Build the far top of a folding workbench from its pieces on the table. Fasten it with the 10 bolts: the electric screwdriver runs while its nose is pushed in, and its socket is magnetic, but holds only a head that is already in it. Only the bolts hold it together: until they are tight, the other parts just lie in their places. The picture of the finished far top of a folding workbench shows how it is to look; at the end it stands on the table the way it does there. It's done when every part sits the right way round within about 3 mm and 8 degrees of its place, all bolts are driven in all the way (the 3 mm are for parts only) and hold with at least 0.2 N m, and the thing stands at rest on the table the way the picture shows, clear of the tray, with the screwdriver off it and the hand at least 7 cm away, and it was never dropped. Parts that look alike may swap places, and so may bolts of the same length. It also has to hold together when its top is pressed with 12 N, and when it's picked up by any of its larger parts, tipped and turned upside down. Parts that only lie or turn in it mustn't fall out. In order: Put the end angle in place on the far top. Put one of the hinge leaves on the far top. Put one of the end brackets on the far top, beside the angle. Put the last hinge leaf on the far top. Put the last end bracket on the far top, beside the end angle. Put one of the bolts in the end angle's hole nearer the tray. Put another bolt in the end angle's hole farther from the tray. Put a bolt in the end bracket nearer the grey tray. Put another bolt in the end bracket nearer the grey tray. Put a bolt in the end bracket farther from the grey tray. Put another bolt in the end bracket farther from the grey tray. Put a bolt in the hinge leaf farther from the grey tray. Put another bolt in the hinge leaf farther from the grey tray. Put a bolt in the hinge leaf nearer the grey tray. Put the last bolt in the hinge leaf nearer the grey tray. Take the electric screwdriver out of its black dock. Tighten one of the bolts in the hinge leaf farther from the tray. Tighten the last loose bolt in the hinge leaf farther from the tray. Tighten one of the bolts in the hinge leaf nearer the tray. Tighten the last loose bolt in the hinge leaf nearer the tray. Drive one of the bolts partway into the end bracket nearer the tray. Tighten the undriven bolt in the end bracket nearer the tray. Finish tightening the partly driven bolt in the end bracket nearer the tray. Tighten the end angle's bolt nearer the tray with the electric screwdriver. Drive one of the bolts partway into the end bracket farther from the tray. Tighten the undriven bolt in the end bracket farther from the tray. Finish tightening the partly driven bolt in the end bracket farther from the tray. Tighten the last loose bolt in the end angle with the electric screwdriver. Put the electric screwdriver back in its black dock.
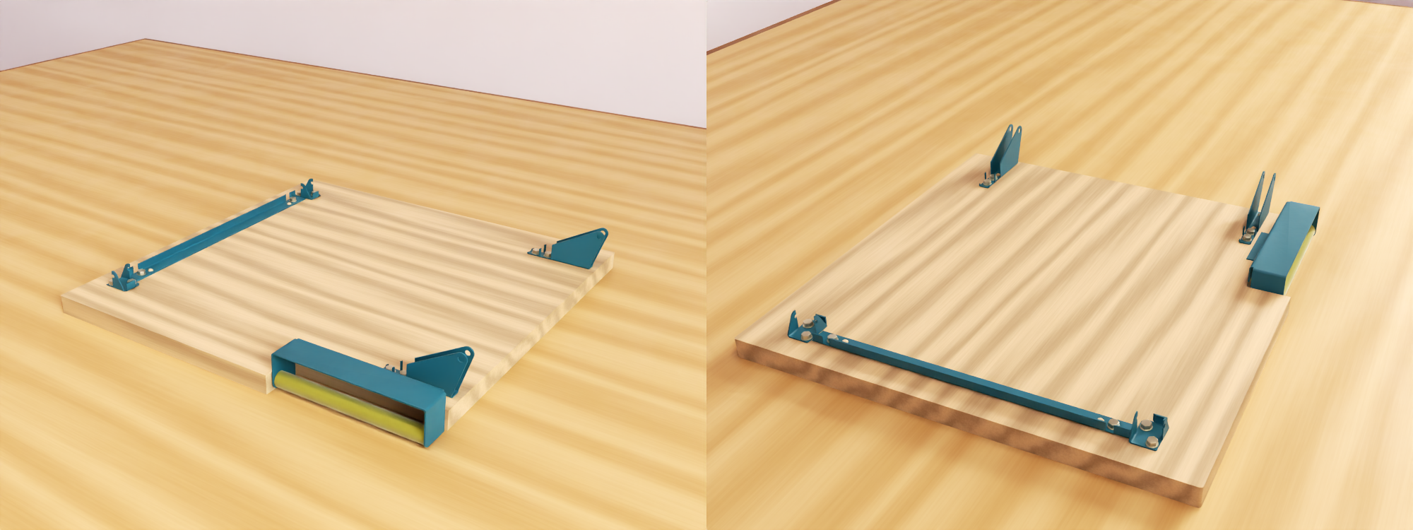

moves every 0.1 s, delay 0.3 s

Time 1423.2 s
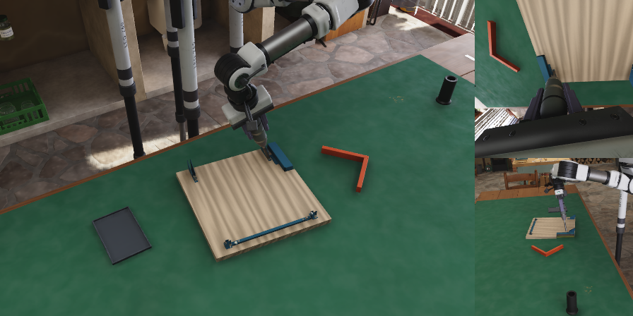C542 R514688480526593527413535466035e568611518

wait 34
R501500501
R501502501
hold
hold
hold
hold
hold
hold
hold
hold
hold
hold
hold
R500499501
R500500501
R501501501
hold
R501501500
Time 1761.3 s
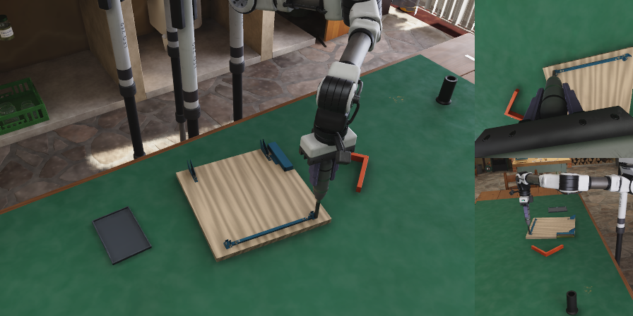C542 R549688437500600500408500461035e577623523

hold
R500497500
hold
hold
hold
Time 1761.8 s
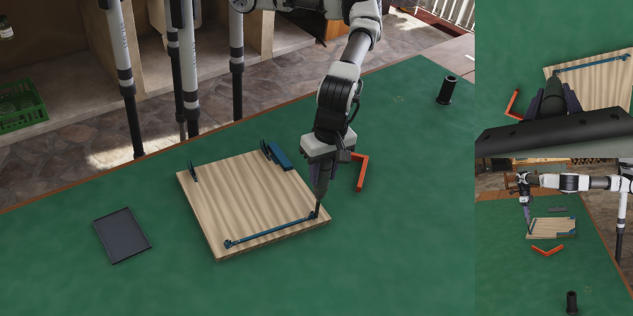C542 R549688437500600500408500461035e577622523

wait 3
R499496500
R499493500
R500489500
R500486500
R499487500
R495493500
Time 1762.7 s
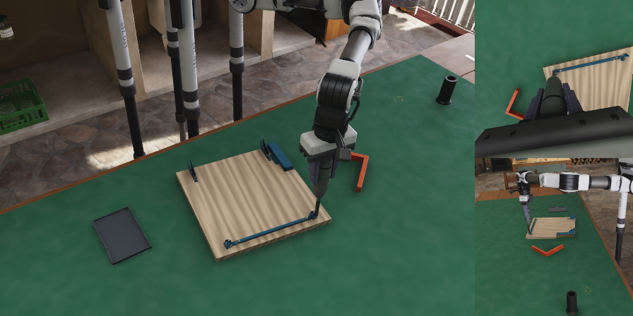C542 R548686437500600500408500461035e576622523

R491498501
R487500501
R487500500
R489500500
R494500500
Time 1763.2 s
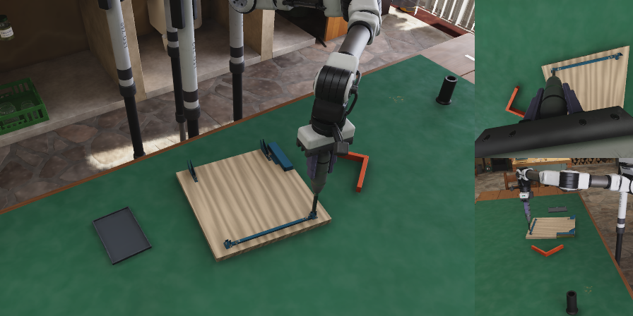C542 R546682437500600500408500461035e576620522

hold
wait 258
R499499500
R500500499
R500502498
R501505497
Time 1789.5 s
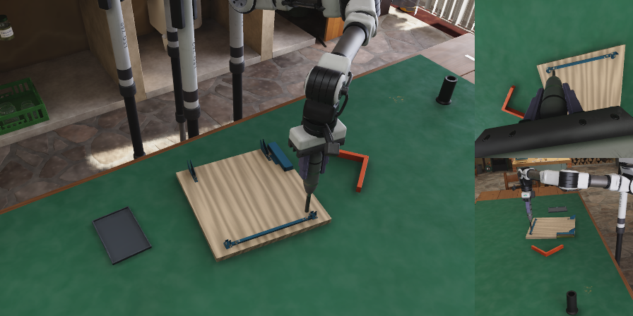C542 R542683437500600500408500461035e575620521

R501506497
R501505498
R500503499
R499502500
R499502500
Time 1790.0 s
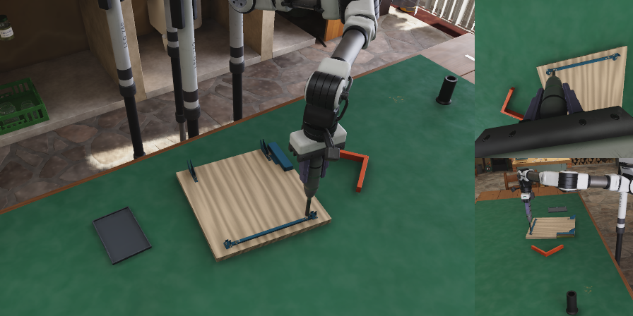C542 R543685436500600500408500461035e574621520

hold
R500500500
R500500500
hold
hold
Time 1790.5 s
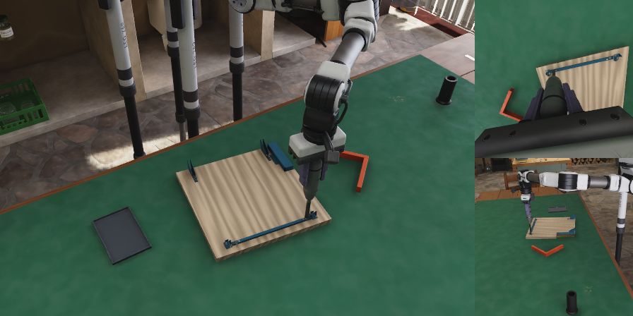C542 R543687436500600500408500461035e574622520

R500500500
hold
R500500500
hold
hold
hold
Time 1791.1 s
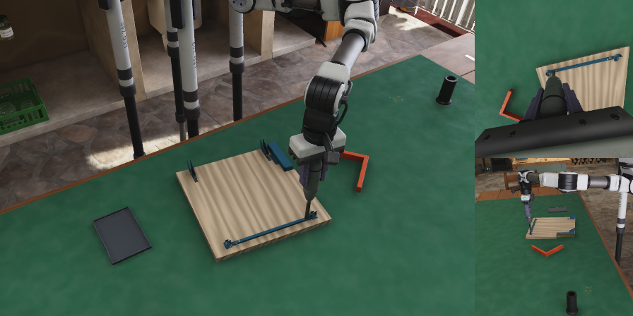C542 R543687436500600500408500461035e574622520

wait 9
R500501500
R500503500
R500505500
R500507500
R500507500
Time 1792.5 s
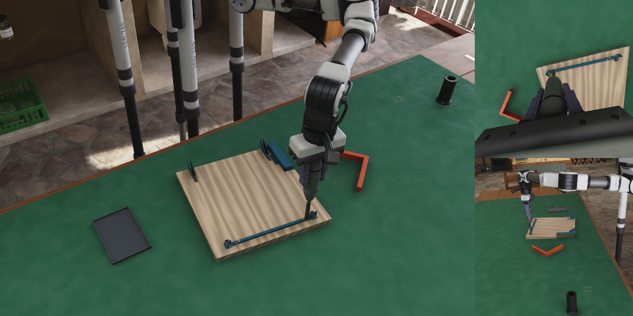C542 R543687436500600500408500461035e574622520

R500507500
R500507500
hold
hold
hold
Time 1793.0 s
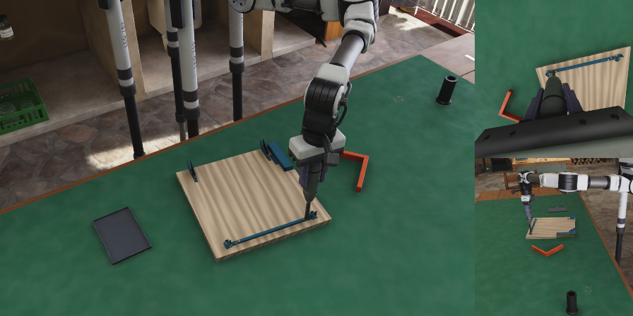C542 R543688436500600500408500461035e574623520

hold
hold
hold
hold
hold
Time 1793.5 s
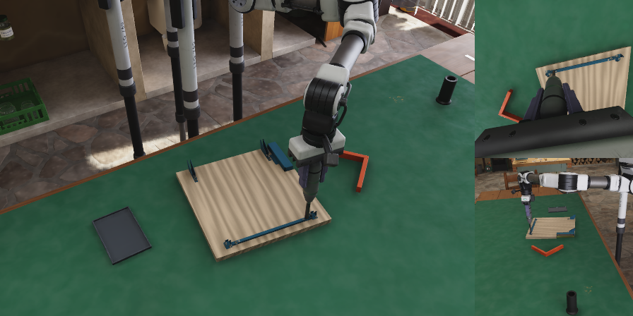C542 R543689436500600500408500461035e574623520

hold
hold
hold
hold
hold
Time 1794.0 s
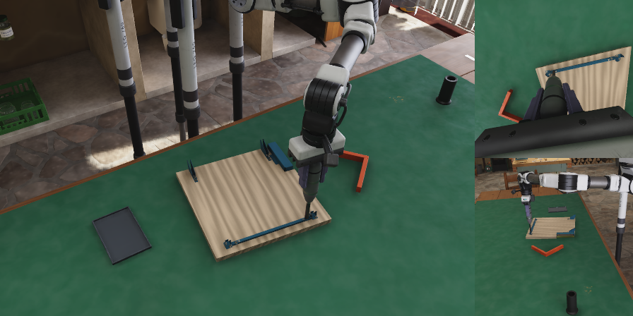C542 R543689436500600500408500461035e574623520

hold
hold
hold
hold
hold
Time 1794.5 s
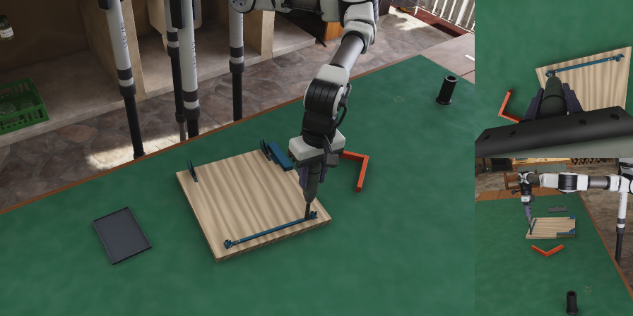C542 R543689436500600500408500461035e574623520

hold
hold
hold
hold
hold
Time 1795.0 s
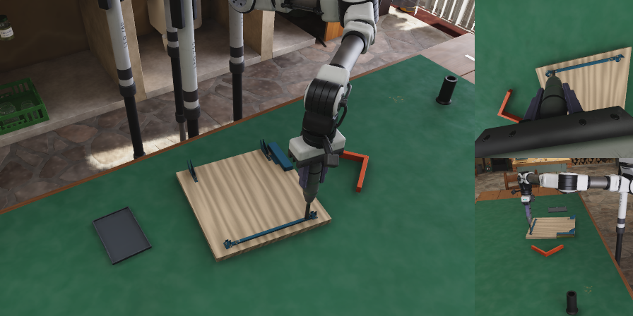C542 R543689436500600500408500460035e574623520

hold
hold
hold
hold
hold
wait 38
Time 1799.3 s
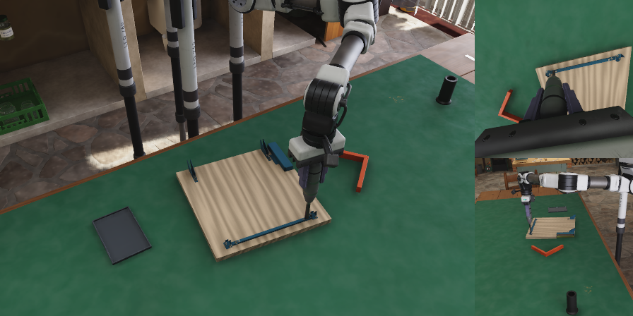C542 R543689436500600500408500461035e574623520

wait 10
R500503500
R500500500
R500497500e501503501
R500498500
R500499500
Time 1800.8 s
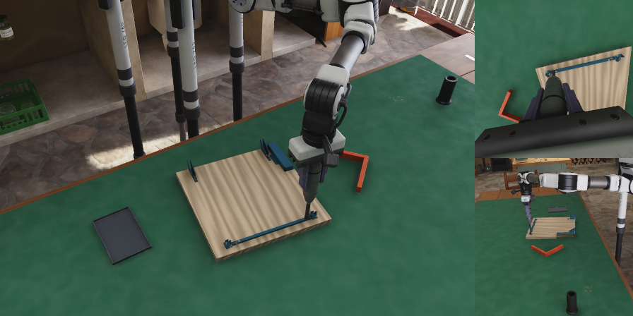C542 R543689436500600500408500461035e574623520

R500498500
R500497500
hold
hold
hold
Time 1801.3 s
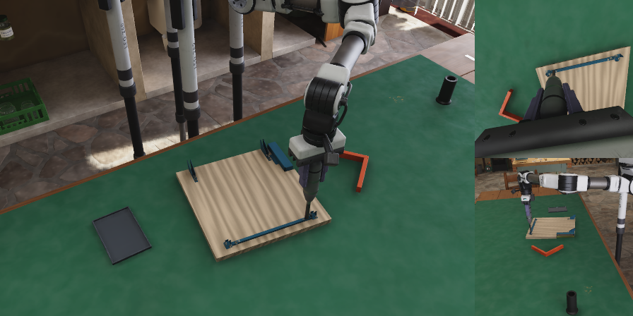C542 R543688436500600500408500461035e574624520

hold
hold
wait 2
R500498500
hold
hold
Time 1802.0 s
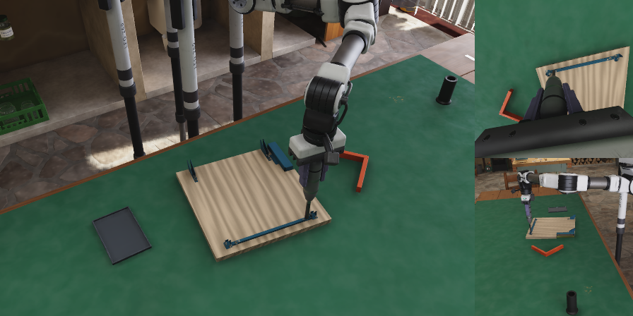C542 R543687436500600500408500461035e574623520

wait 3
R500497501
R500493500
R500488500
R500484500
R500478501
R500470500
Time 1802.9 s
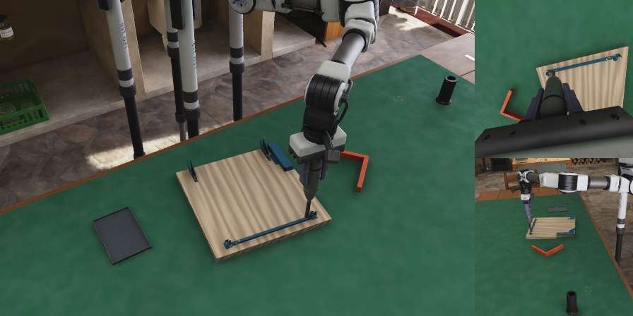C542 R543686436500600500408500461035e574623520

R499468500
R499471500
R499481500
hold
hold
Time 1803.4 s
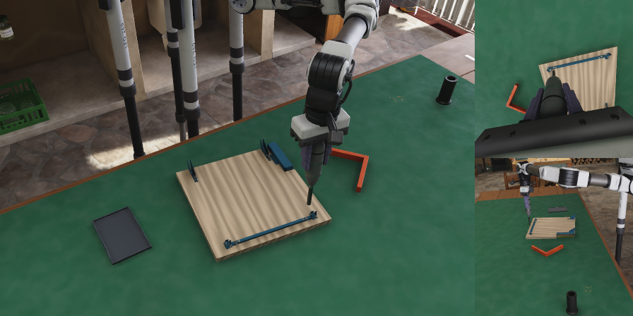C542 R543673436500600500408500461035e573617521

R500499500
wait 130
R501496501
R503491504
R509486509500499500500
R515483516500498500500
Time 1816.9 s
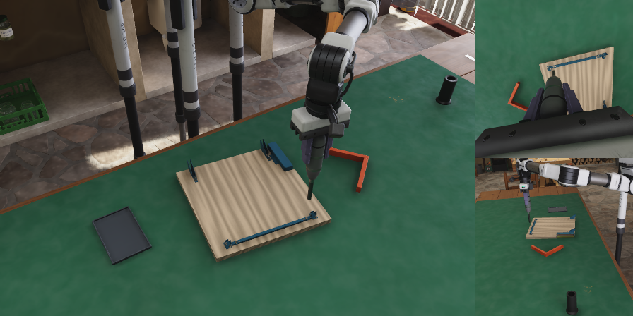C542 R543670436500600500408500461035e573615521

R523483523500497500500
R529487530500496500500
R534492535500494500500
R536496539500493501500
R537498540500493501500
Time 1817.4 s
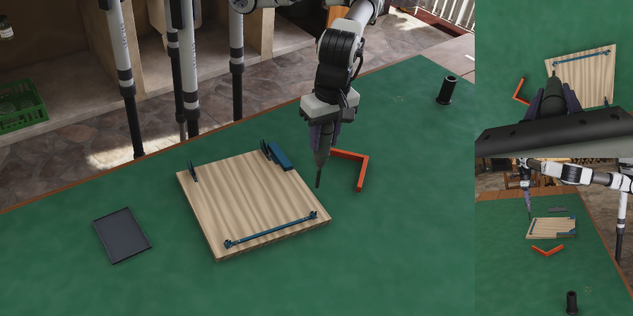C542 R548664442500600500409500459035e577612527

R538499540501493500500
R538499540501493500500
R538499541501493500500
R538498541500493500500
R538498540500493500500
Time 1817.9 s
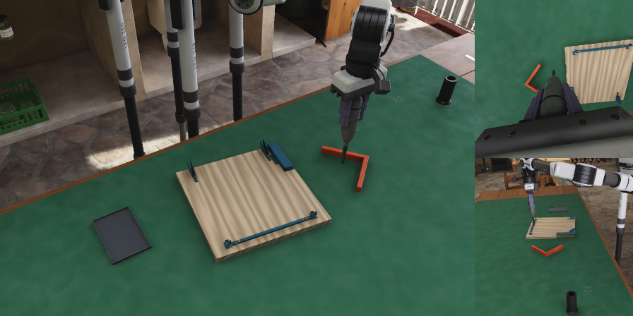C542 R567662461500600500414500449035e588609548

R538499539500493500500
R537500539501493500500
R538499539501493500500
R538498540500493500500
R538499540500493500500
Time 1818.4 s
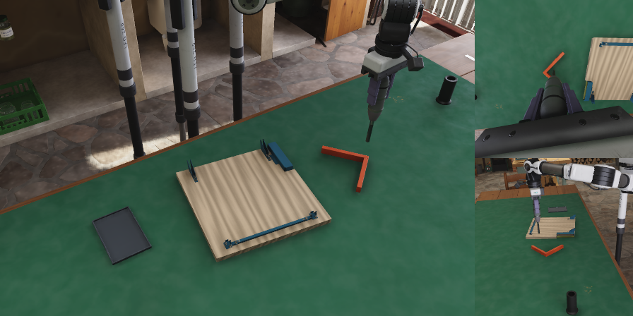C542 R586662481500600500421500438035e594609571

R537499539500493500500
R537499539500493500500
R537499540500493499500e497506532
R537499540500493499500
R538498540500493500500
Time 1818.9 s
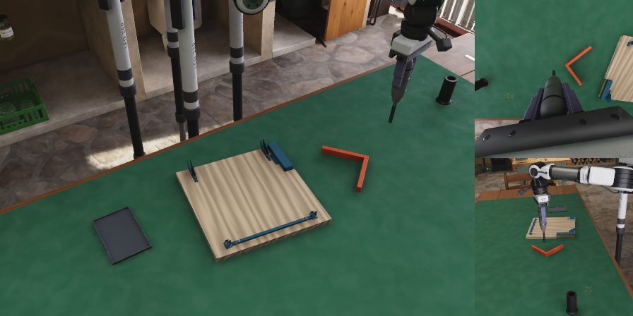C542 R605662501499600500430500429035e594610590

R538498540501493500500
R538499540501493500500
R538499539500493500500
R538499538500493500500
R538499538500493499500
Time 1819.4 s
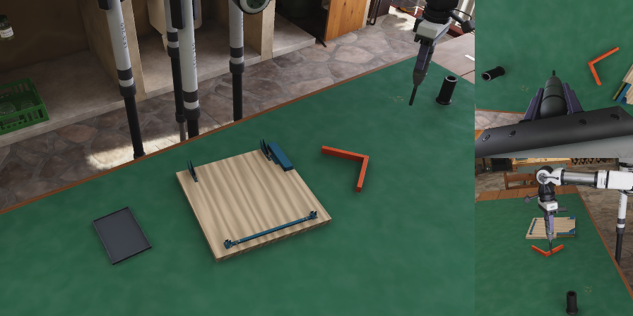C542 R625662521500600500439500421035e592612605

R538499539500493499500
R538499540500493500500
R537499540500493500500
R537499539500493500500
R537500538501493499500
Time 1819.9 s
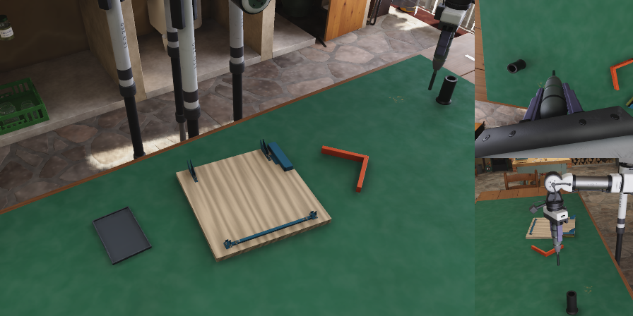C542 R644662541500600500449500414035e590614612

R533501535501494499500
R528503529500496499500
R520504521500497500500
R513505513500498500500
R506503506
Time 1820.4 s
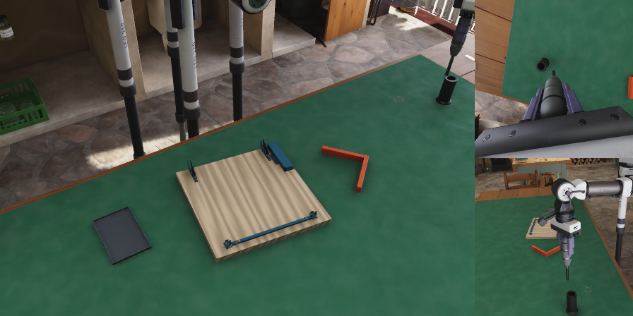C542 R663663560499600500460500408035e591616613

R502501502
hold
hold
hold
hold
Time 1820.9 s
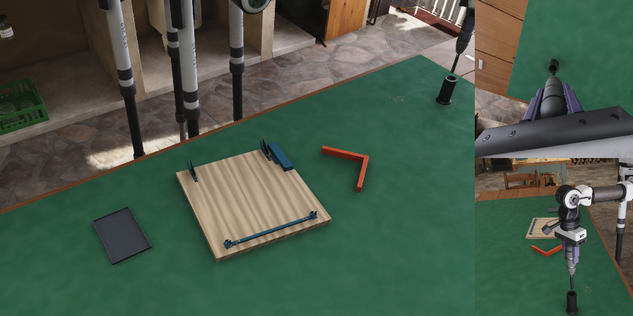C542 R669665567499600500463500407035e592618611

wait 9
R500500500
R501502500
R501507500
R501512499
R501518499
R501523500
R501528500
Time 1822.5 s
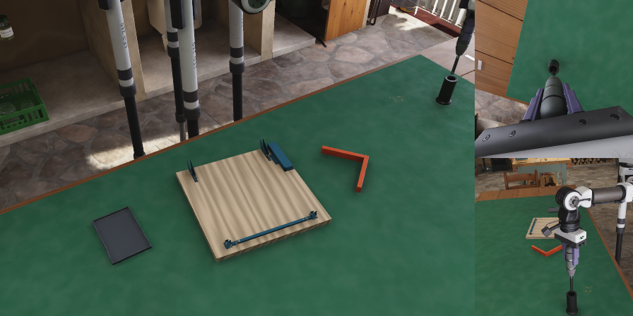C542 R669667567499600500463500407035e592618611

R500531500
R500529500
R500525501
R500518500
R500512500
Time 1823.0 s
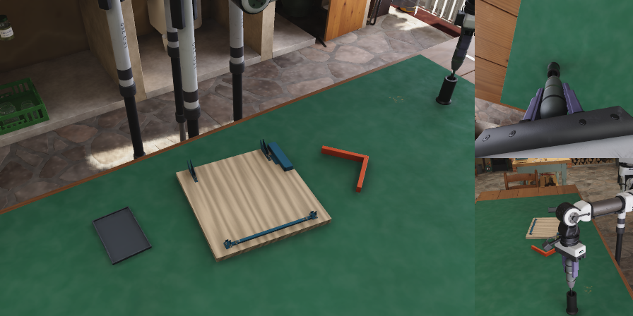C542 R670681566499600500463500407035e593624612

R500506500
hold
hold
hold
hold
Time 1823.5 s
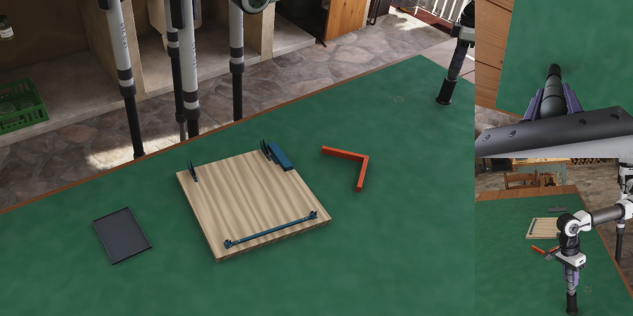C542 R670689566499600500463500407035e593629613

R500499500
R500501500
R500503500
R500504500
R500504500
R500503500
R500499500
hold
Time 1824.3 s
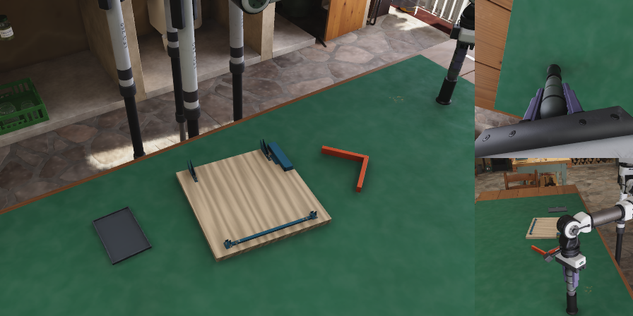C542 R670690566499600500463500407035e593630613

hold
hold
hold
hold
hold
R500500500500500500519
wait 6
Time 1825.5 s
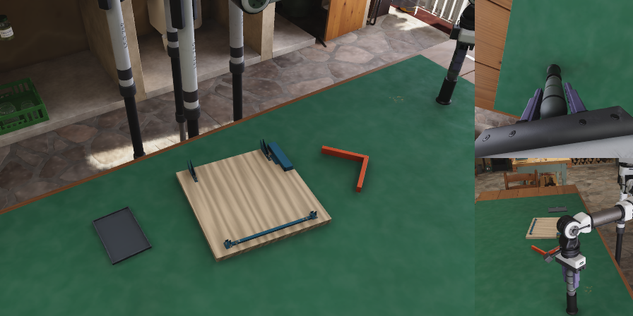C542 R670690566499600500463500407049e593630613

hold
R500497500
R500493500
R500486500
R500478500
R500470500
R500463500
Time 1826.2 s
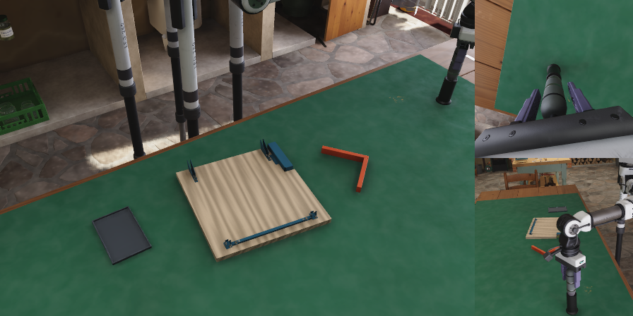C542 R670689566499600500463500407054e593629613

R500462500
R500466500
R500474500
R501482499
R500489500
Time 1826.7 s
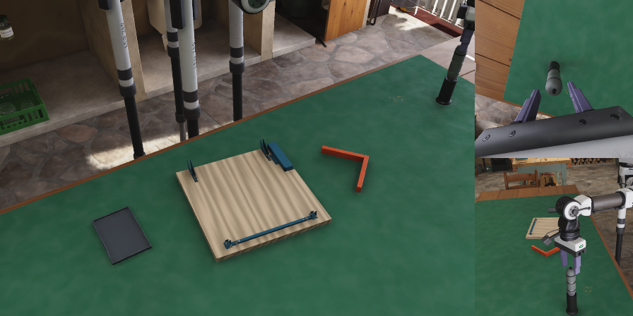C542 R670672566500600500463500407054e592622612

hold
R500499500
hold
hold
hold
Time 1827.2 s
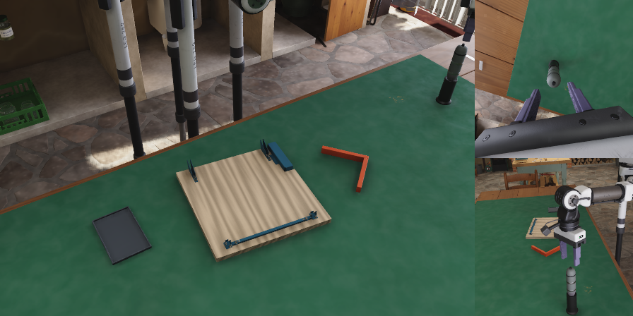C542 R670665566499600500463500407054e592618610

hold
hold
hold
hold
hold
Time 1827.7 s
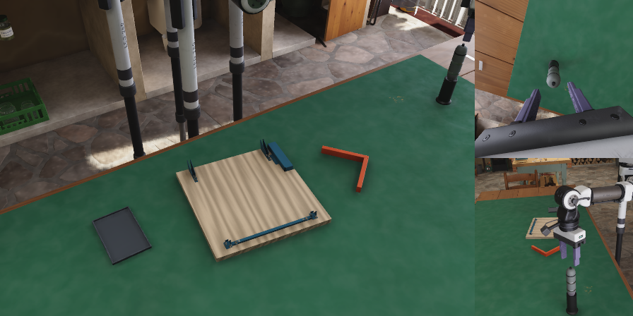C542 R670665566499600500463500407054e592618610

hold
hold
hold
hold
hold
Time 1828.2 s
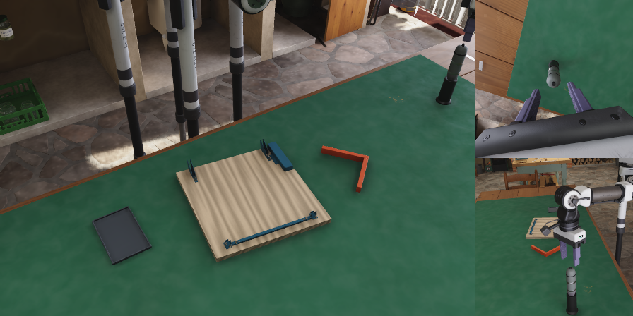C542 R670665566499600500463500407054e592618610

done
